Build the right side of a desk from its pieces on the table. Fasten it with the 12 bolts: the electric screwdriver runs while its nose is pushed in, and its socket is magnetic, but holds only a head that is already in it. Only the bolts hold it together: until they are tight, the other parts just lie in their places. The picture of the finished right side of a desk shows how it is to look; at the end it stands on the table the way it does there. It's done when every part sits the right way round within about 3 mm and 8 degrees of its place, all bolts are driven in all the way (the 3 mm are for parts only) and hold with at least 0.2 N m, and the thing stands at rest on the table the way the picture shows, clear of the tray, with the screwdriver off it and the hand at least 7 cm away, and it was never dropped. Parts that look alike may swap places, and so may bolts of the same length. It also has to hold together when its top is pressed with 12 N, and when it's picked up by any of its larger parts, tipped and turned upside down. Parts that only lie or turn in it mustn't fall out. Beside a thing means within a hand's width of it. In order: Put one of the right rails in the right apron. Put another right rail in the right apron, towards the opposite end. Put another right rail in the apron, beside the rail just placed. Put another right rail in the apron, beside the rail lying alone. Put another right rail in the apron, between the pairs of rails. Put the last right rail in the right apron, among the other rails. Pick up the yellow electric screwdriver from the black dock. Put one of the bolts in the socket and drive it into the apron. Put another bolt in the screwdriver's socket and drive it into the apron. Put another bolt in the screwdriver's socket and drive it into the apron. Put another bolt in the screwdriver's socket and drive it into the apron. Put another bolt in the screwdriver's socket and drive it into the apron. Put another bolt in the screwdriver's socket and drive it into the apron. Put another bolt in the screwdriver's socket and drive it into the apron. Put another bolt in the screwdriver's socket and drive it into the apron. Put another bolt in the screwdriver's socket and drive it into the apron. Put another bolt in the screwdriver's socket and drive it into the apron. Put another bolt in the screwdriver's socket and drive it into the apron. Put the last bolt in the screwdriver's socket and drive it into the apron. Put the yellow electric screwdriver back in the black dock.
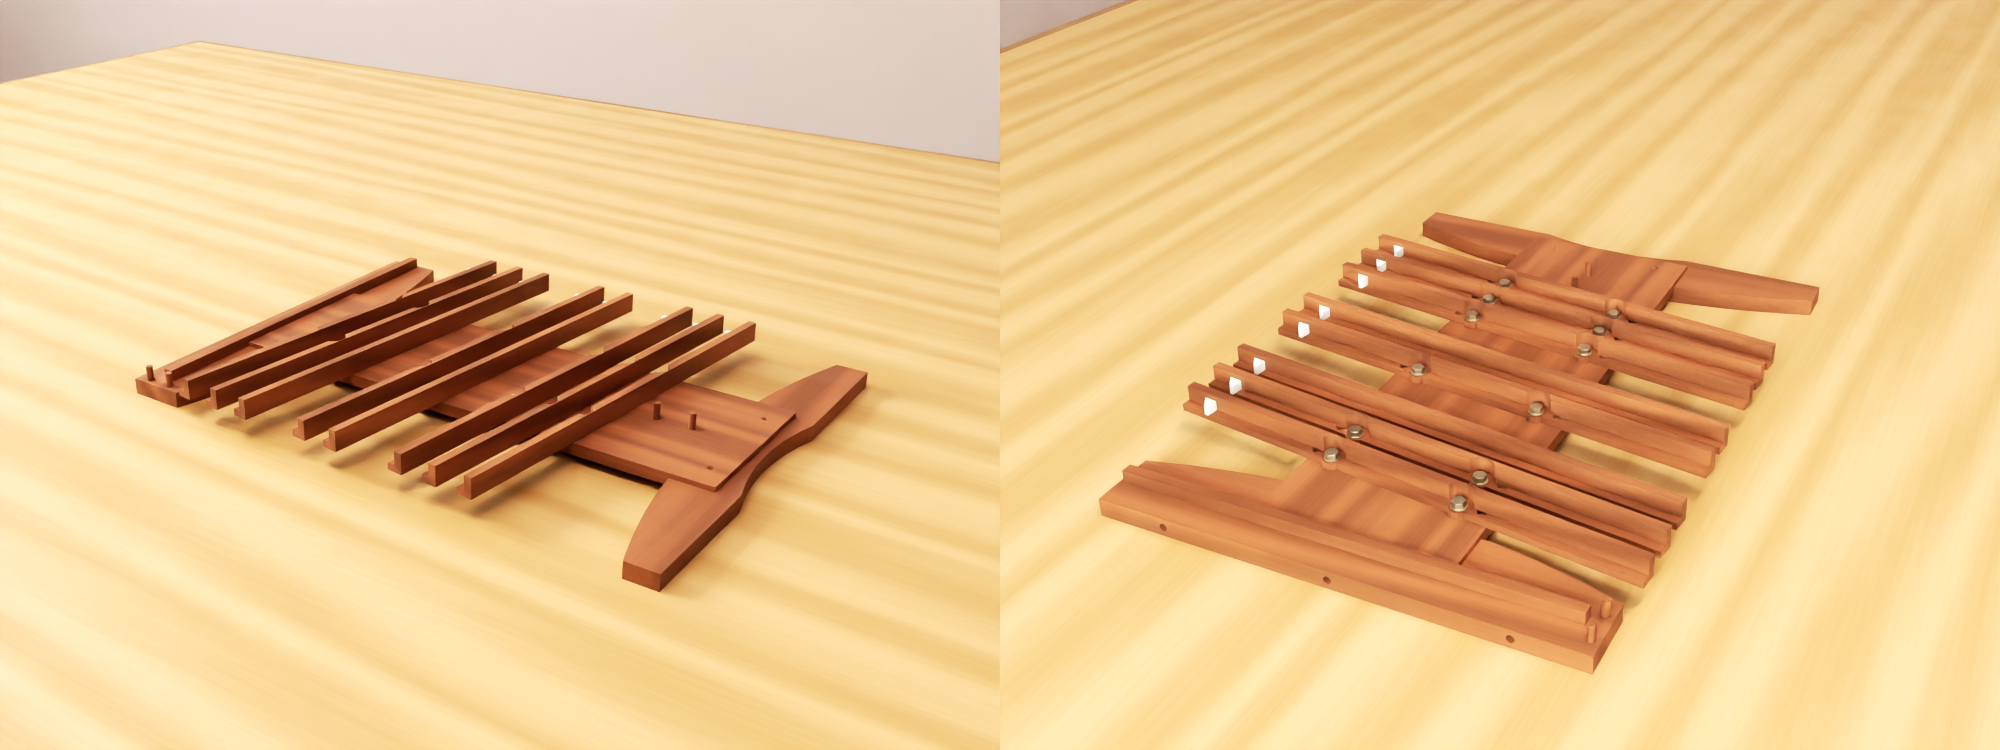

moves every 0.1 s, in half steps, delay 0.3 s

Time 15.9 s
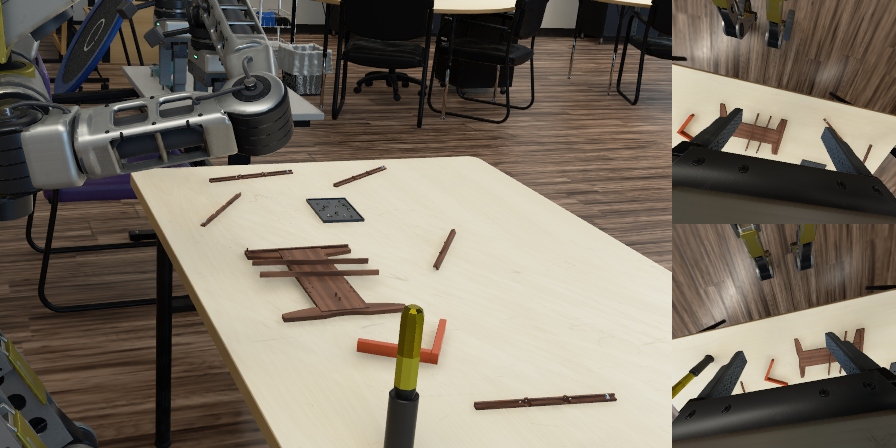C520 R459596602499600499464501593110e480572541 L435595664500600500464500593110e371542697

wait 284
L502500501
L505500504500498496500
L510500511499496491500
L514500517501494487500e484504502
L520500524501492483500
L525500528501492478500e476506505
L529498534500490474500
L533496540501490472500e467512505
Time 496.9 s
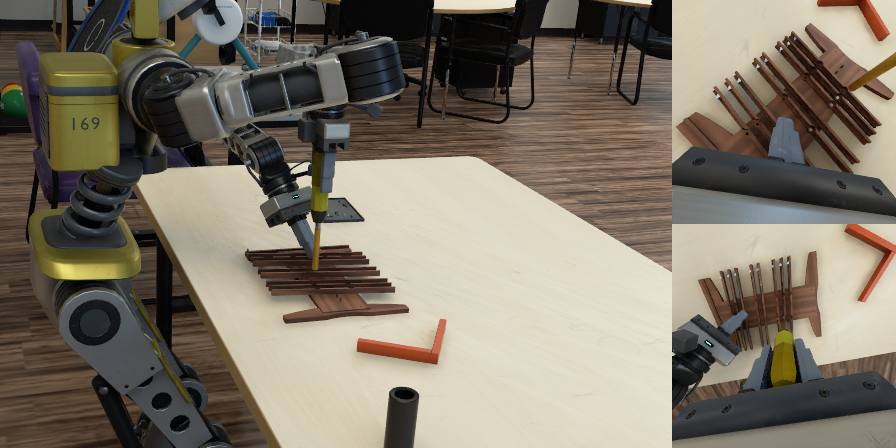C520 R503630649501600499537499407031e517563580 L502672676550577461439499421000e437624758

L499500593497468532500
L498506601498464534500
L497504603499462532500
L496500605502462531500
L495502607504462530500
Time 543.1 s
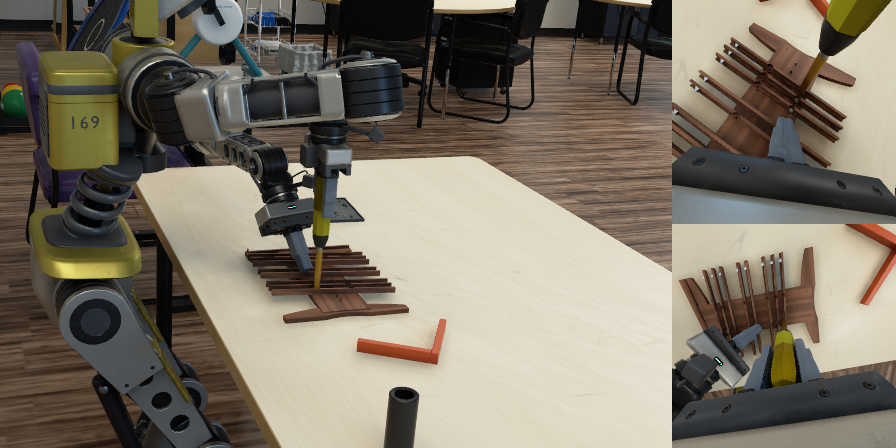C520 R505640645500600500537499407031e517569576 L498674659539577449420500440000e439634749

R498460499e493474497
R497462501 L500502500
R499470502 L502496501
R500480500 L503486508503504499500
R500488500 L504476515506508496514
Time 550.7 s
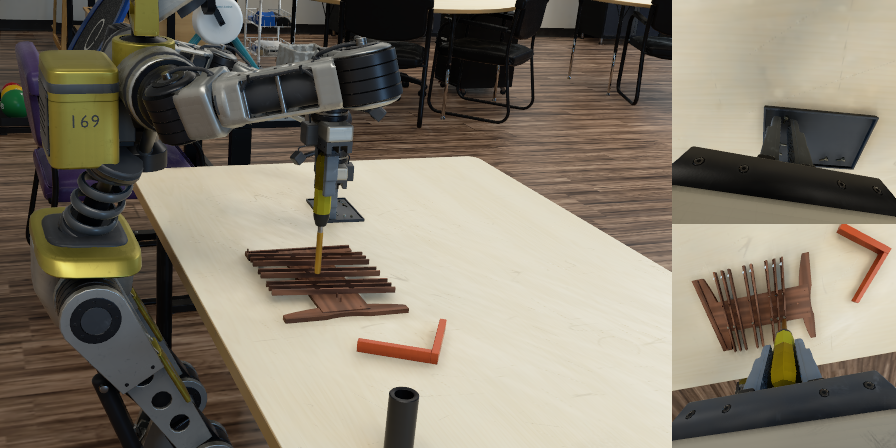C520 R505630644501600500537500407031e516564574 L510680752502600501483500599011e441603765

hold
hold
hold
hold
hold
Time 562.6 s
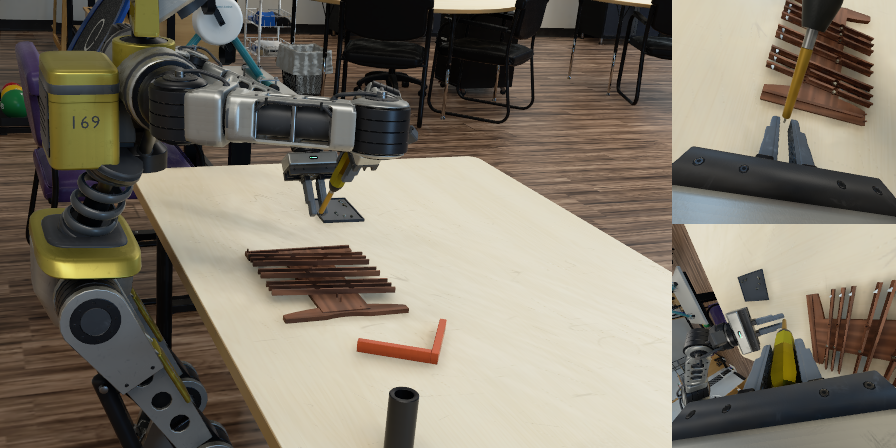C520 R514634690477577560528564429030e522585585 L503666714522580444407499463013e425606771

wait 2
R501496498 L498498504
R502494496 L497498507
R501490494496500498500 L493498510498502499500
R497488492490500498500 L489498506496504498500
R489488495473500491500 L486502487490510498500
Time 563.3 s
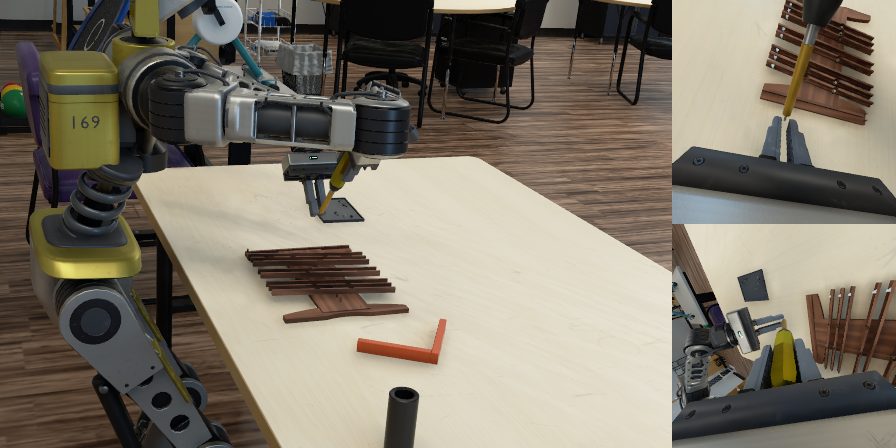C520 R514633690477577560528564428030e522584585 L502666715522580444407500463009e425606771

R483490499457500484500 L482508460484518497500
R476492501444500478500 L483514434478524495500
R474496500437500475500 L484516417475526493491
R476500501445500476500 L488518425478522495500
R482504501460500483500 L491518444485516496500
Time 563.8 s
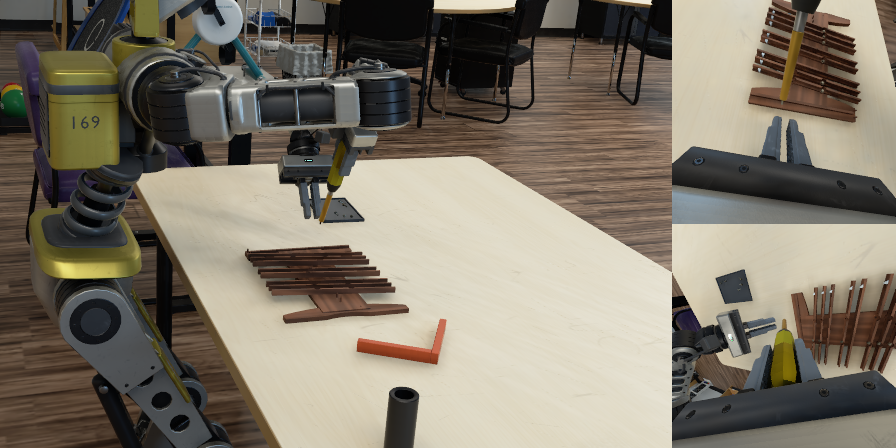C520 R511631688485591539533542415030e522576593 L499667710518574435404499472009e423607770

R489506500475500492500 L495514467491510496500
R496506498 L497510488
R498504499498500499500 L498506499
hold
hold
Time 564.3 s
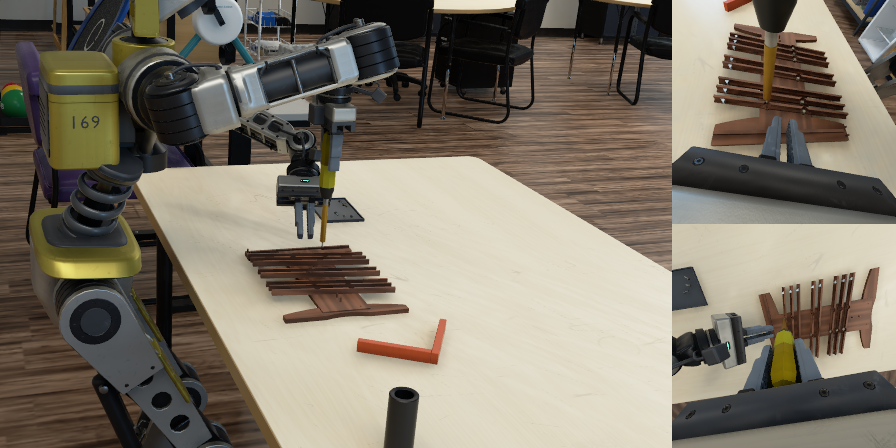C520 R507632688500600500537500407030e517564617 L497671695509562422401500488000e428616766

hold
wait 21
R500500500 L500504500
R499504502 L500508500e504498500
R499508502 L500514500
R498512499 L499516502
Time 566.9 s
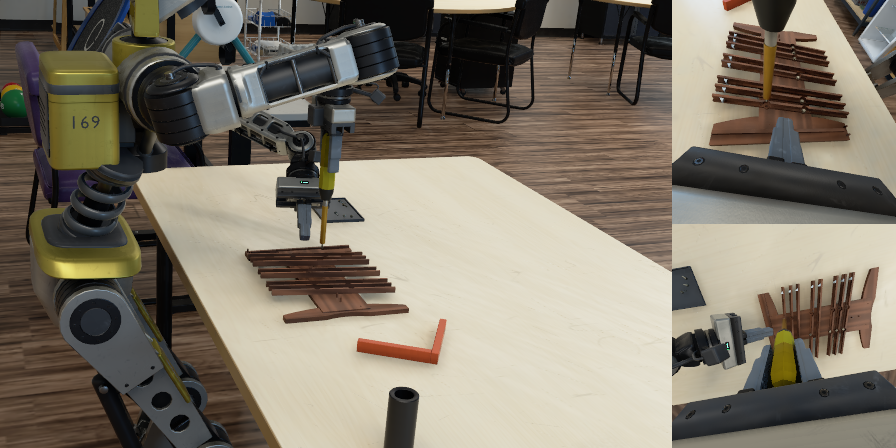C520 R506633688500600500537500407030e516564618 L496672695509562422401500488000e428617766

R499512497 L497516501
R501512498 L500510500
R501508498 L501506498
R500506500
R500504500
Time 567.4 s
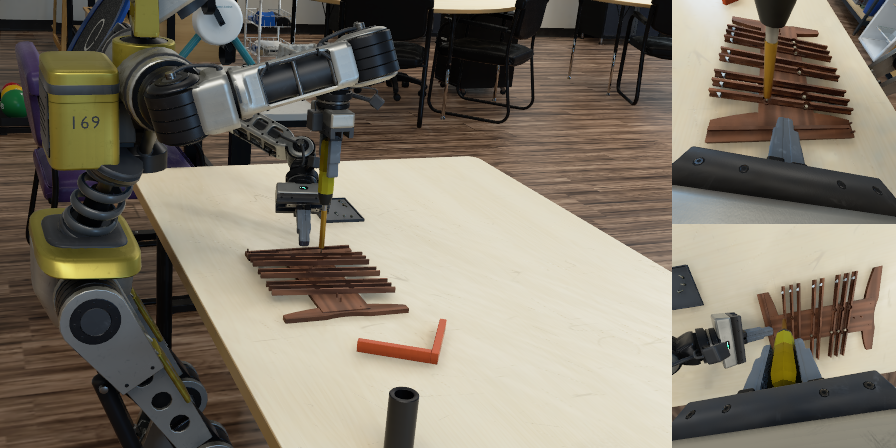C520 R506635688500600500537500407030e517565618 L496675696509562422401500488000e428618765

hold
R500504500500500500500
hold
hold
R503504499
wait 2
R500504500
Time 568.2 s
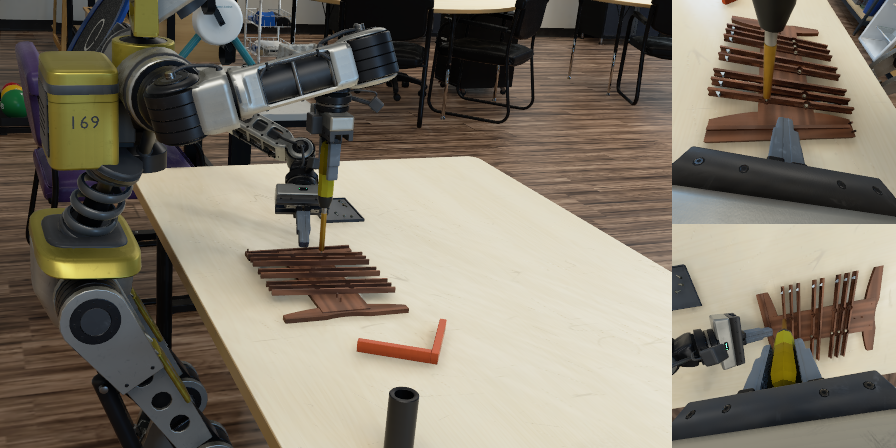C520 R506637688501600500537500407030e517566619 L496675696509562422401500488000e428618765

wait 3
R502502501
R502498501
R502494501
R500492500
R500492500
hold
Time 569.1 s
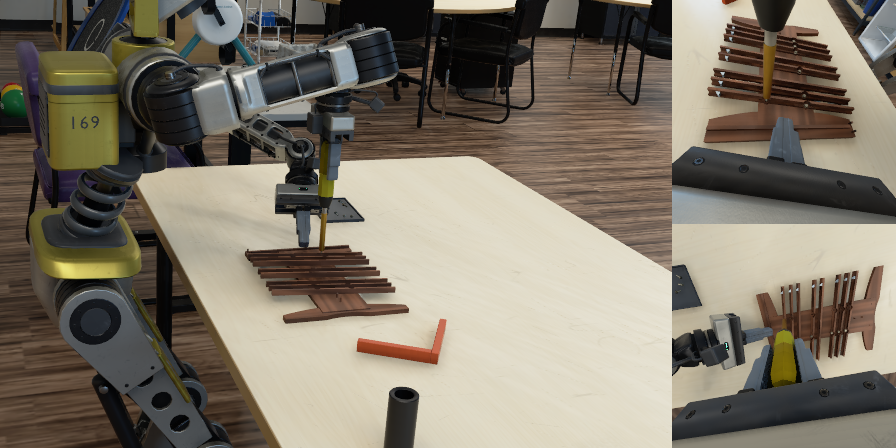C520 R506636688500600500537500407030e517566619 L496675696509562422401500488000e428618765

R502500501
R502504501
R500508500
R498506499
R497504501
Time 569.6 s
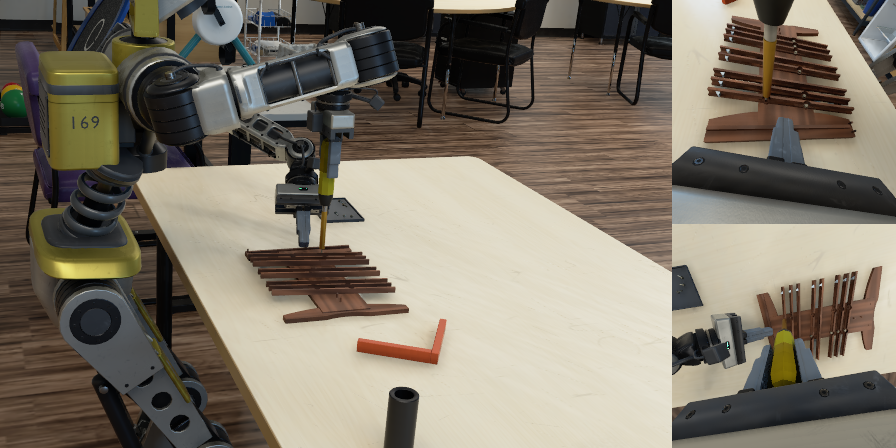C520 R506636688501600500537500407030e517565619 L496675696509562422401500488000e428618765

hold
hold
hold
L501504498500500500500
hold
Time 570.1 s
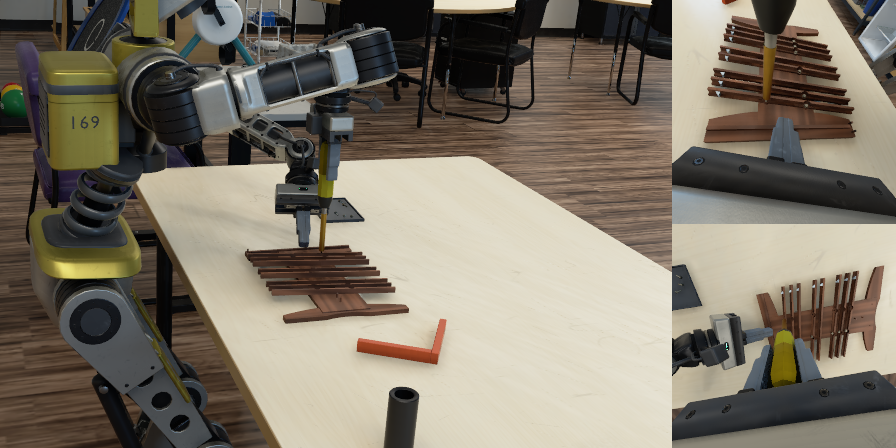C520 R506637688501600500537500407030e517566619 L496675696509562422401500488000e428618765

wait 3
R503500499
R501504498
R500508500
R500510500
R500510500
R500512500
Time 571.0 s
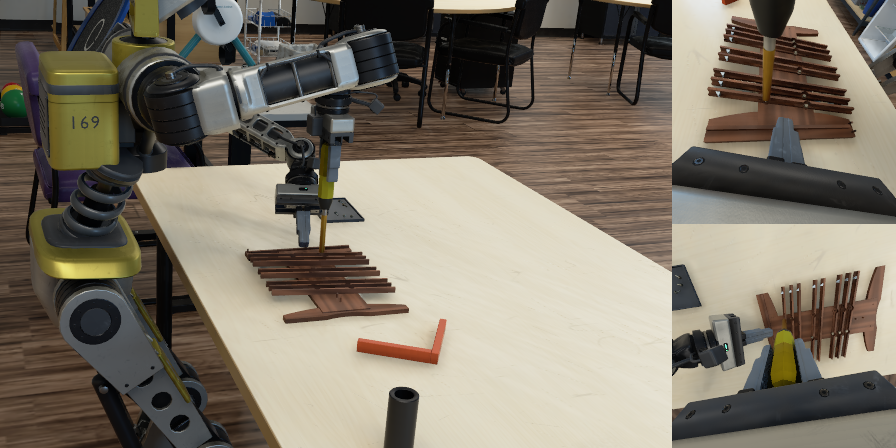C520 R506638688500600500537500407030e517567619 L496675696509562422401500488000e428618765

R501510498
R501510498
hold
hold
hold
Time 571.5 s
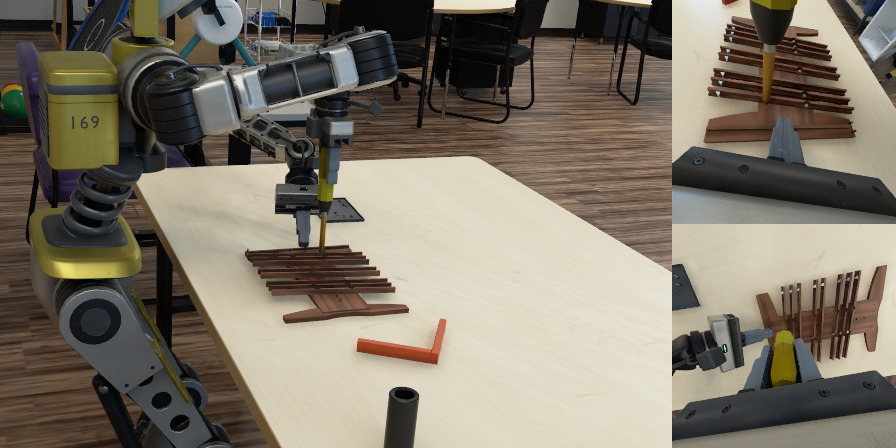C520 R506639688501600500537500407030e517567619 L496675696509562422401500488000e428618765

hold
hold
R503510499
hold
hold
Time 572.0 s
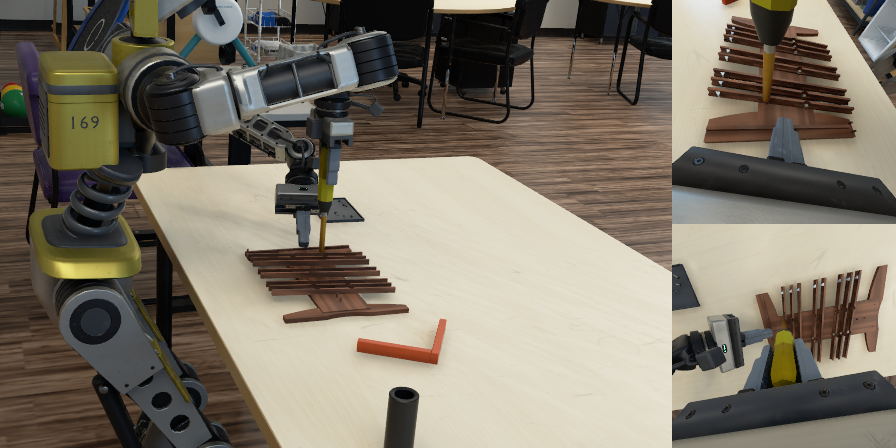C520 R506639688501600500537500407030e517567619 L496675696509562422401500488000e428618765

hold
hold
hold
hold
hold
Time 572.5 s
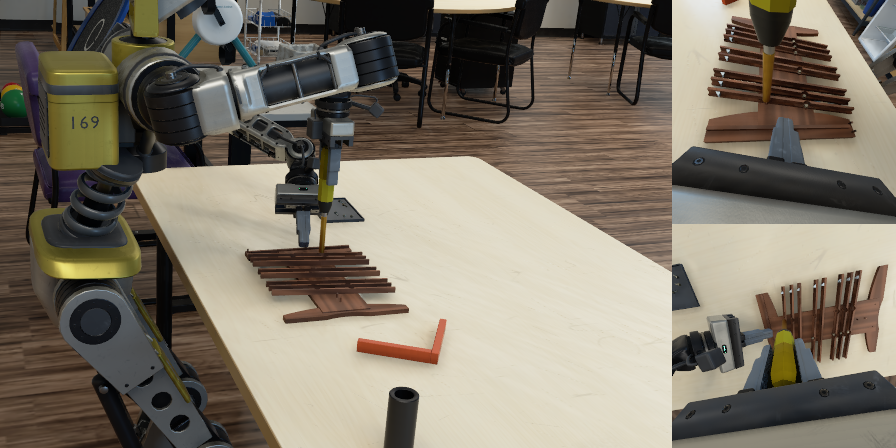C520 R506639688500600500537500407030e517567619 L496675696509562422401500488000e428618765

R501508498
hold
hold
R501510498
hold
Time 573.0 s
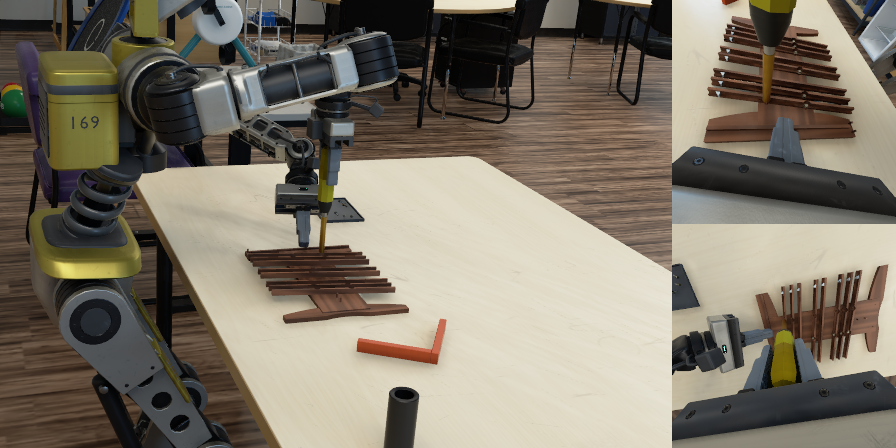C520 R506639688500600500537500407030e517567619 L496675696509562422401500488000e428618765

hold
hold
hold
hold
hold
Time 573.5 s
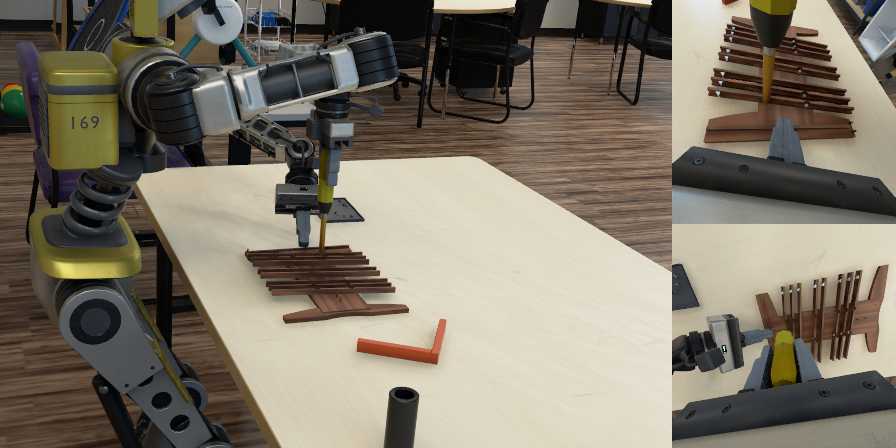C520 R506639688500600501537500407030e517567619 L496675696509562422401500488000e428618765

hold
R500510500
hold
hold
hold
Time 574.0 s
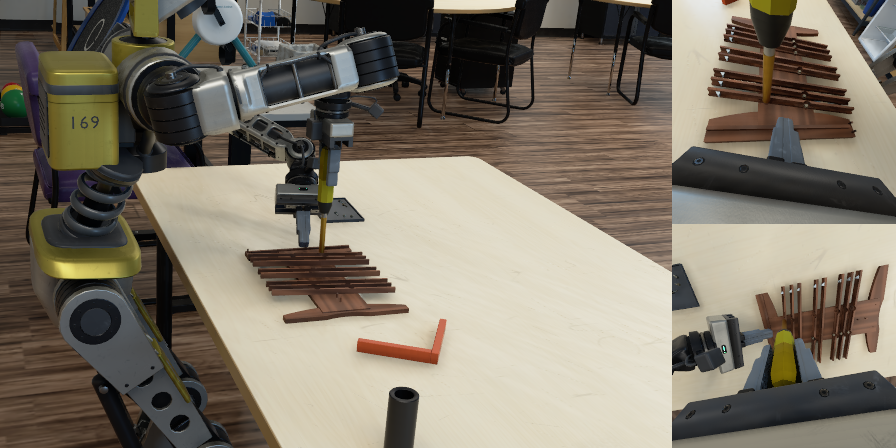C520 R506639688500600501537500407030e517567619 L496675696509562422401500488000e428618765

hold
hold
hold
hold
hold
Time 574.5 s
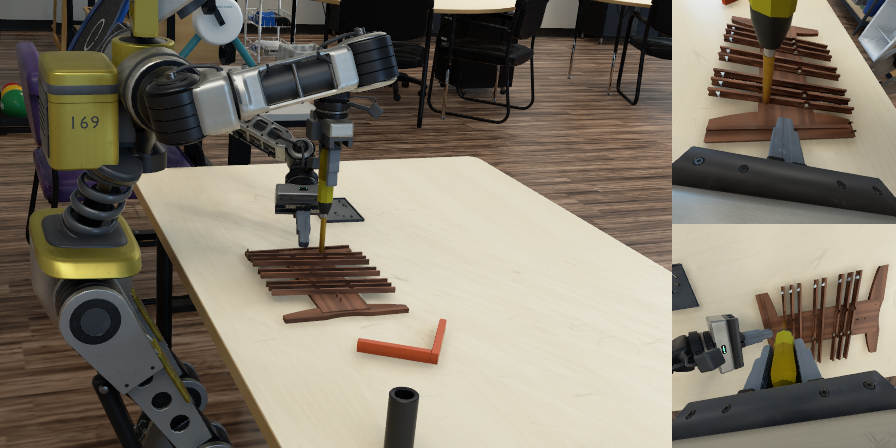C520 R506640688501600500537500407030e517568619 L496675696509562422401500488000e428618765

R503510499
hold
hold
hold
hold
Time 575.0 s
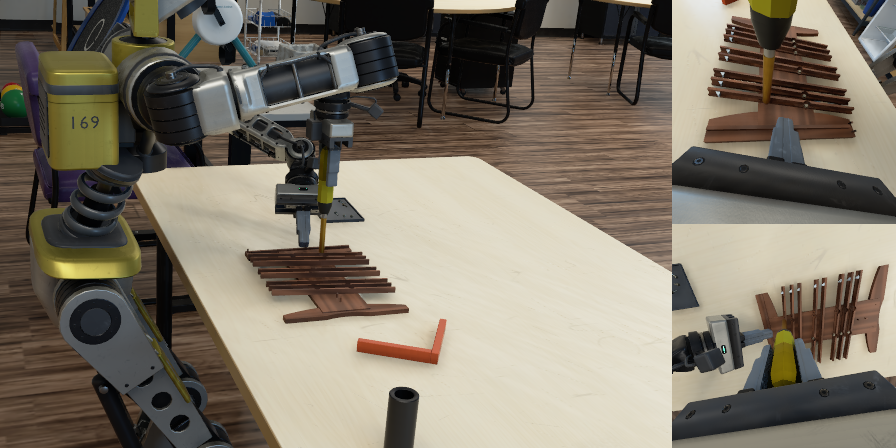C520 R506640688501600500537500407030e517568619 L496675696509562422401500488000e428618765

hold
hold
hold
hold
hold
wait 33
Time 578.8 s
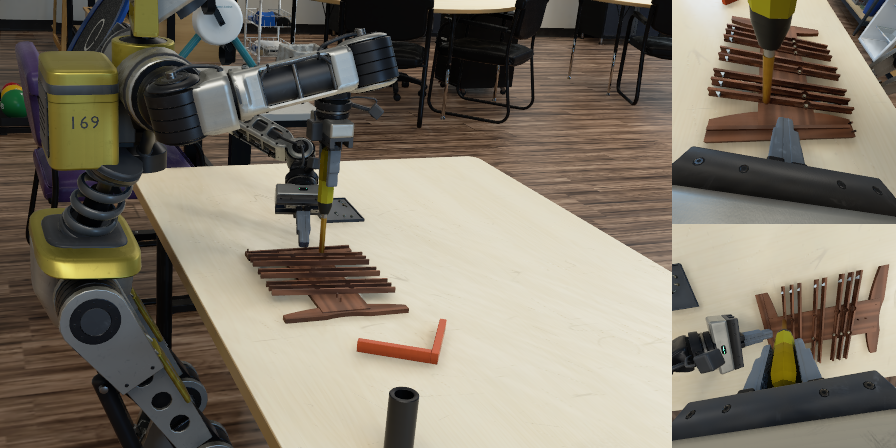C520 R506640688500600500537500407030e517568619 L496675696509562422401500488000e428618765

hold
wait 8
R500506500
R500500500
R500492500
R501482498
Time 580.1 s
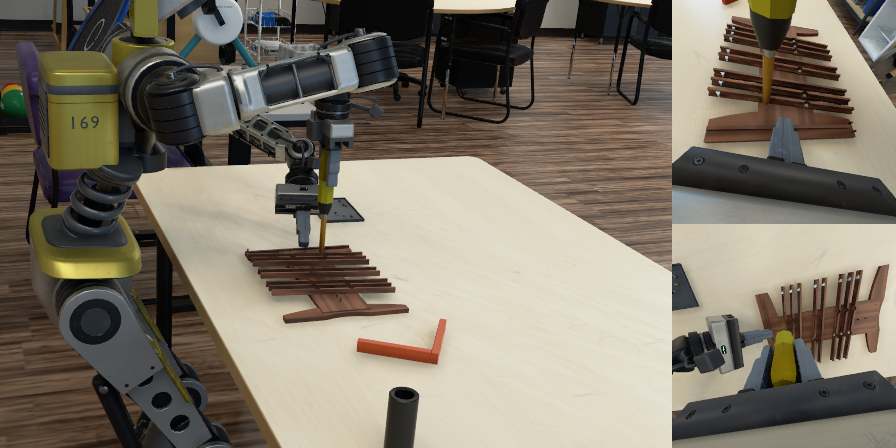C520 R506640688500600500537500407030e517568619 L496675696509562422401500488000e428618765

R501466498
R501454498
R500462500 L501500498
R500472500 L504492502502500501500
R500484500 L506480511504500500500
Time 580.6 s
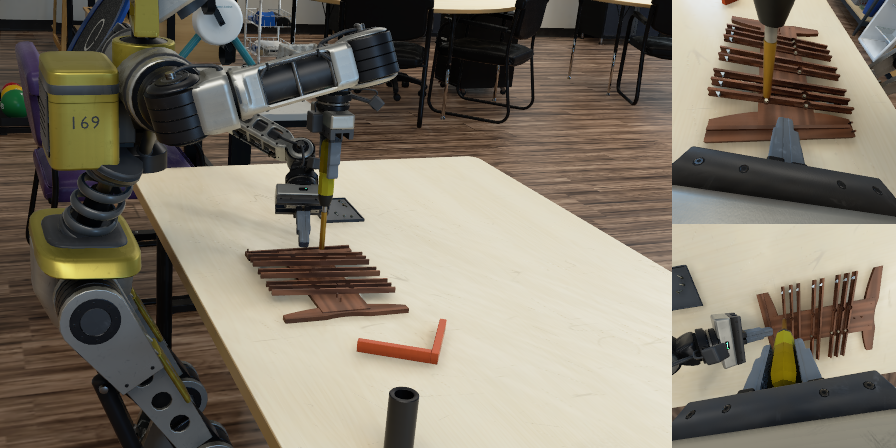C520 R506634688500600500537500407030e517566618 L496675696509562422401500488000e428618765

L510472528511500500514
R500498500 L515476550521502502508
L526486572530502502500
L531496590537502501500
R500498500 L533502601542504503500
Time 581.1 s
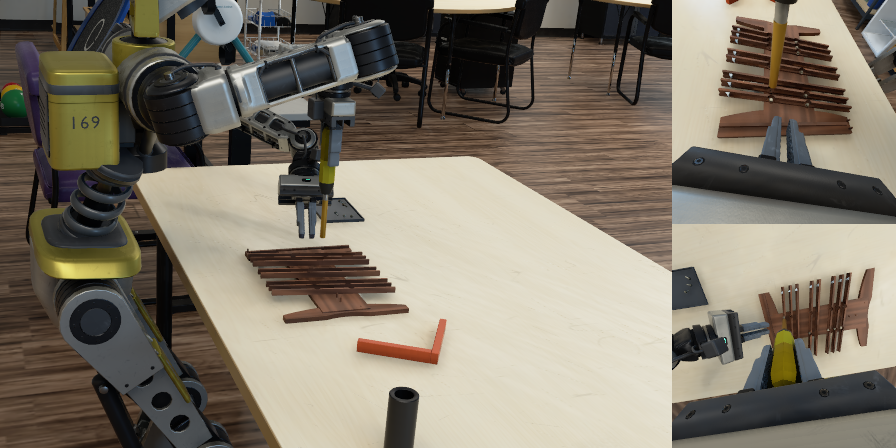C520 R506630688500600500537500407030e516563618 L498671700509566426401500488011e429615766

L533504606544504504500
L534506608544504504500
L534506608544504504500
L535504606544504504500e537470490
L533502606542504503500
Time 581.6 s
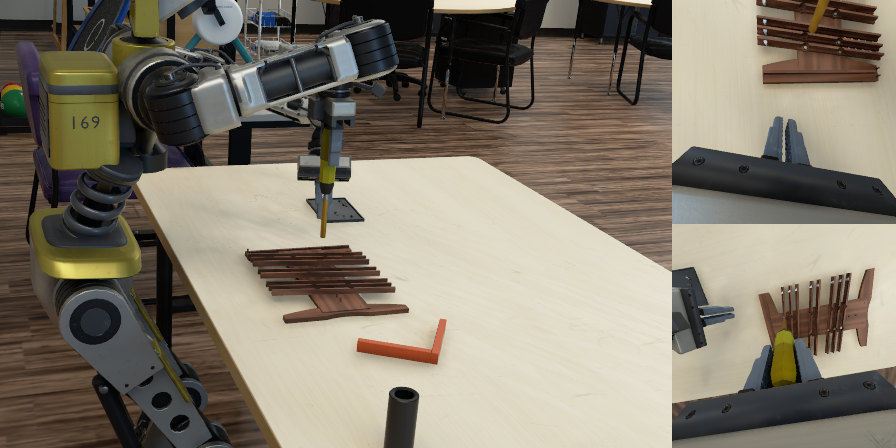C520 R506629688501600500537500407030e516563618 L506671725505589454400501492006e434606767

L529502600540504502500
L524506580533502503500
L520510559525502502500
L514510534516502503500
L506508516
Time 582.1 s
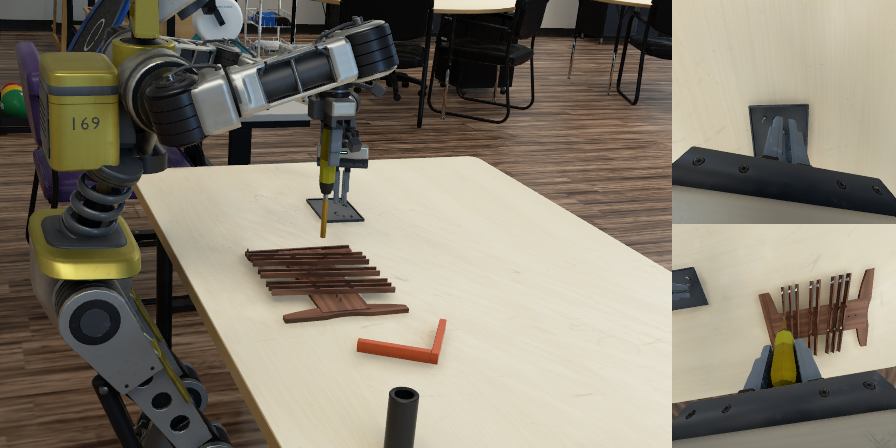C520 R506629688501600500537500407030e516563618 L514671753501600490400500495006e443600765

L502504505503500499500
hold
hold
hold
hold
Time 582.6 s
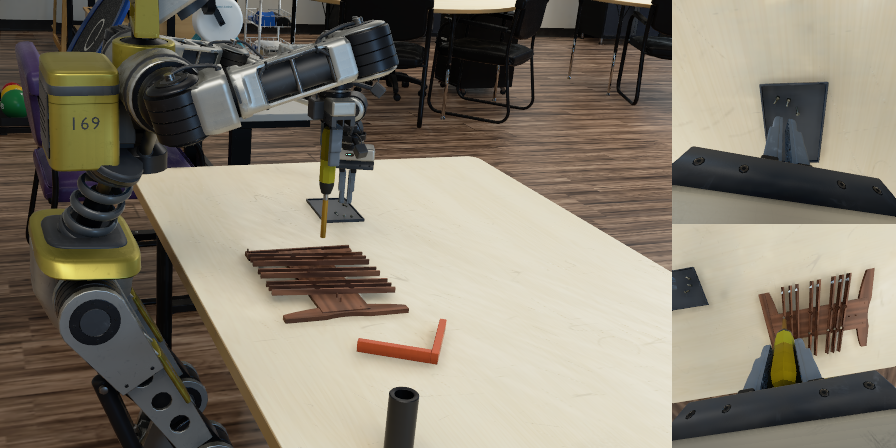C520 R506630688501600500537500407030e516563618 L517673760500600500400500496006e448599762

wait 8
L499502497
L500504496500496500500
L499510493502492501500
L498518488504490500500
L497522488504488500500
L498522488503488499500
L499520491500490500500
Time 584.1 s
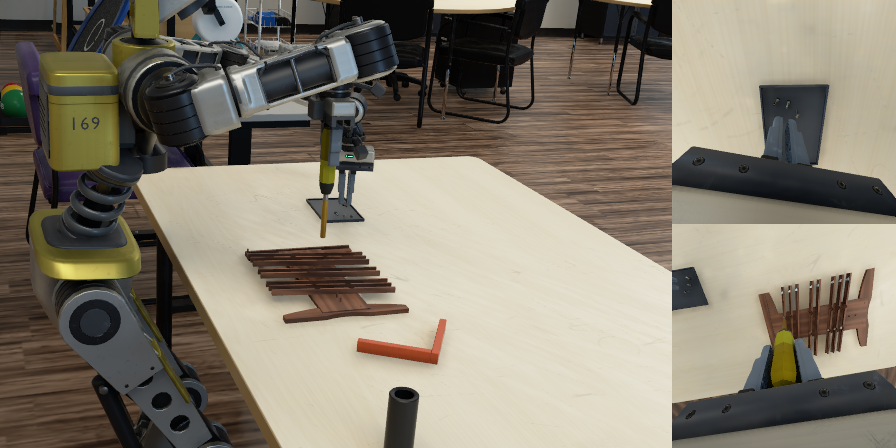C520 R506630688500600500537500407030e516563618 L517674759500600501400500493006e448600762

L500516496
L500510500500498500500
hold
L498508499
L498508499500500500494
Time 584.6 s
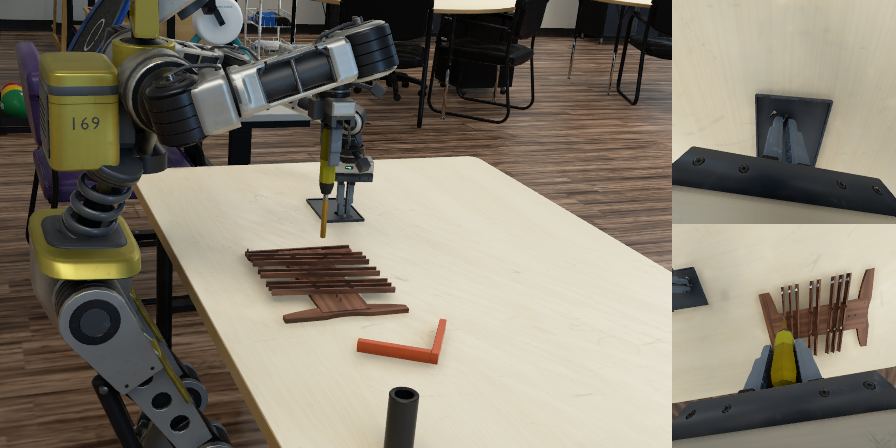C520 R506630688501600500537500407030e516563618 L517679757500600503401500484006e448602761

hold
L498504499
hold
hold
hold
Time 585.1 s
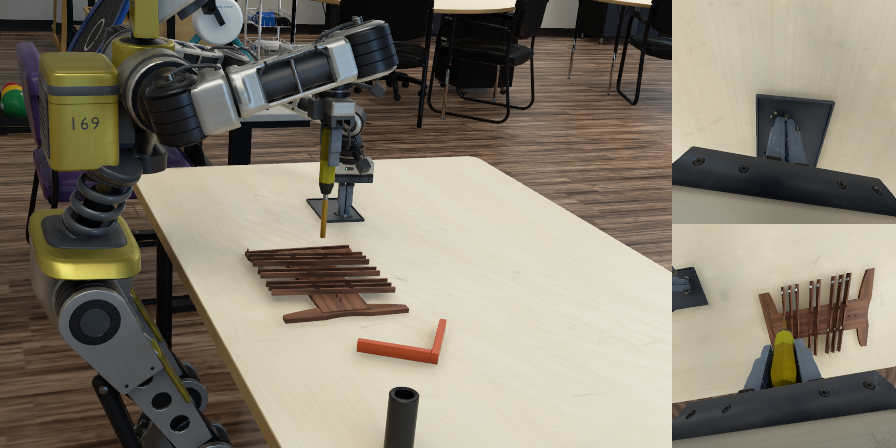C520 R506630688501600500537500407030e516563618 L517680757500600503401501484002e449602761

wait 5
R504502502507500503500 L497500497
R508504501518500508500e512508466 L496492494
R514508502536500513500 L493480486496500498500
R521512502552500520500 L487470475491498496500
R524514504563500525500 L478470454477492492500
R526510505563500525500 L471472431464488489500
R521506502549500519500 L462478412452484486500
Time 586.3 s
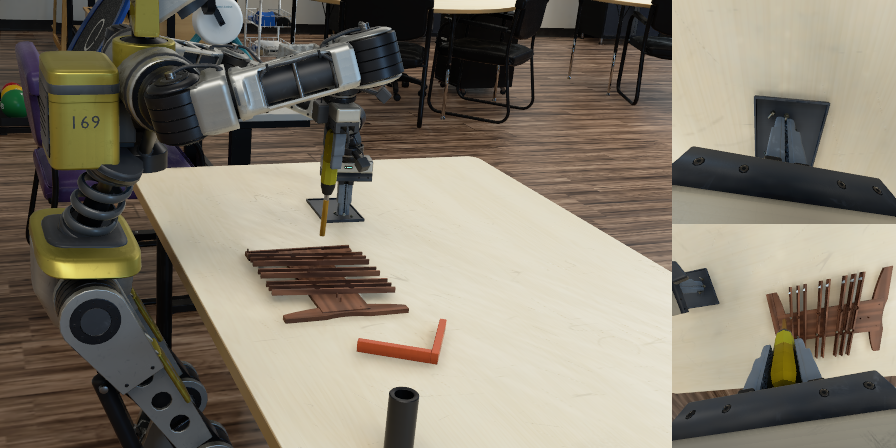C520 R508631688495599514536515408030e519566610 L516678755500600502401501484001e447601762

R513502499532500512500 L456484399444482484500
R506500501517500507500 L457484403445484487500
L461484414450486489500
L472488438462490492500
L482492462476494496500
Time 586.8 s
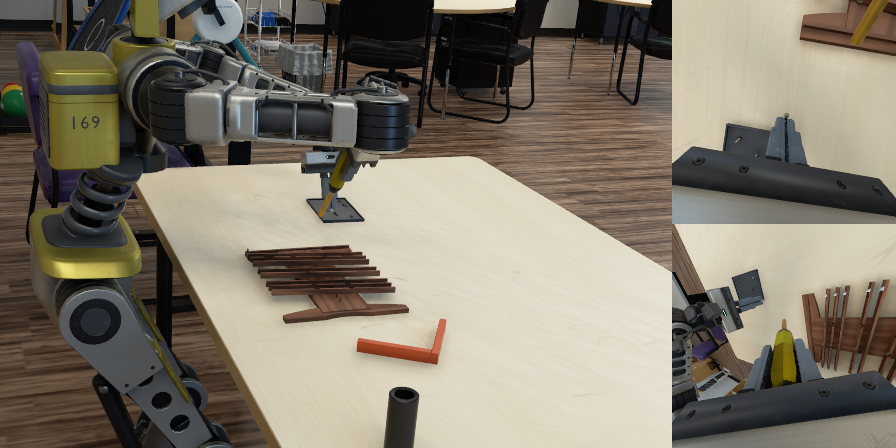C520 R513634689478579558529562427030e522584586 L507671736513594469404504471001e432602769

L491496481487496499500
hold
R500498500502500501500
hold
hold
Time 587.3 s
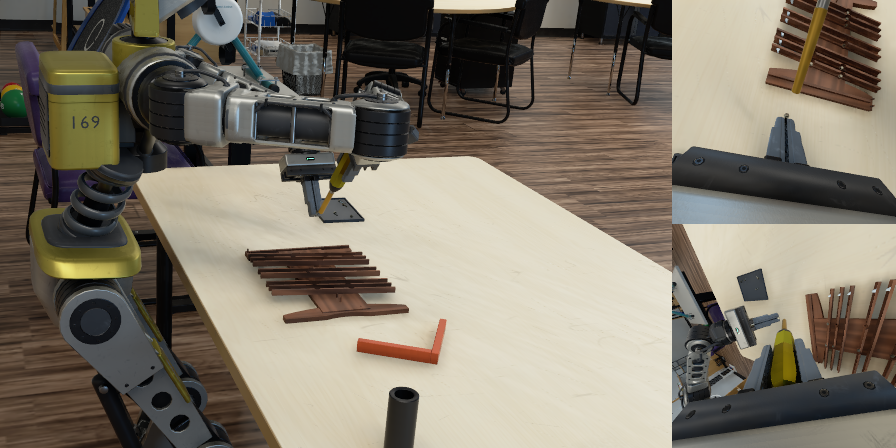C520 R514634690477577559528564428030e522585585 L501669721522580444407500463001e422606771

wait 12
L502500496
L502498490
L503498484
L504496480
L506496481
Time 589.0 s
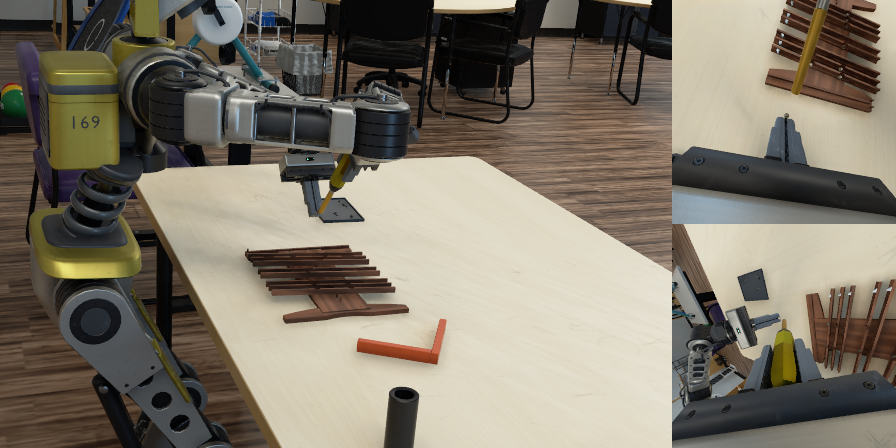C520 R514634690476577560528564429030e522585585 L501669721522580444407500462001e422606771

L505494483
L504492486
L502488490
L502488490
L504488491
